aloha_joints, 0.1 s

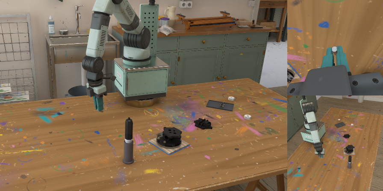R joints 47 41 -2 121 9 25 13, 256 -304 114, -5 12 -99, -94 -35 0, 11. Camera 1626 -619 775, -86 34 -39, 35 94 4
[0.817, 0.712, -0.033, 2.119, 0.153, 0.439, 0.232, 0.11]

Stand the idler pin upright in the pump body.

[0.631, 0.657, -0.060, 2.193, 0.100, 0.285, 0.269, 0.00]
